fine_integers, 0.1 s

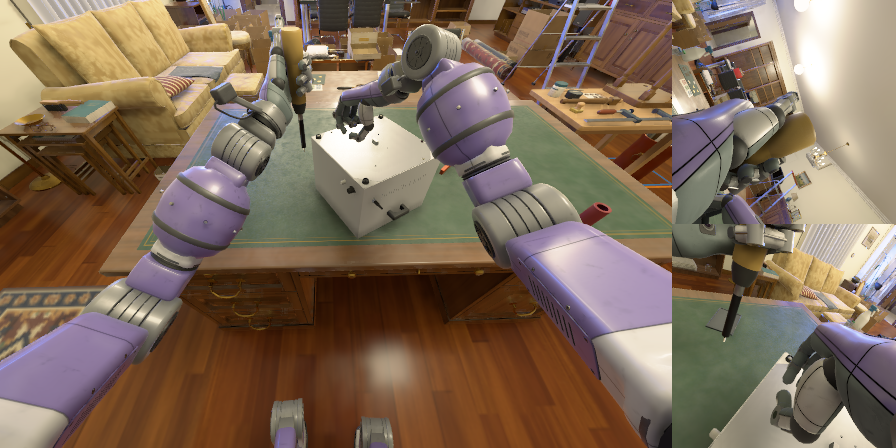R 652 -42 248, -1 20 -98, 74 66 13, 2, tips 17 34 106, 18 60 108, 7 43 74, -10 40 66. L 636 10 416, 31 -87 37, -94 -35 -5, 0, tips 66 -95 79, 21 -32 77, 5 -27 62, -11 -27 54. Base. Head -2 52. Camera 166 -2 533, 62 -2 -78, -3 -100 0
65200,-4210,24806,-12296,-27802,-2823,210,1739,3434,10626,1814,5959,10773,652,4330,7381,-979,3997,6614,63592,961,41584,11025,-8225,16937,0,6590,-9518,7907,2117,-3168,7724,482,-2740,6244,-1110,-2702,5369,0,0,0,-270,8989

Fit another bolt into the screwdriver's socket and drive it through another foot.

65212,-4226,24800,-12329,-27797,-2828,213,1747,3433,10627,1799,5986,10754,647,4346,7354,-981,3994,6621,63610,926,41624,11070,-8259,16914,0,6418,-9540,8014,2129,-3151,7258,484,-2907,6121,-1123,-2921,5073,-1370,-2930,-2,-267,8984
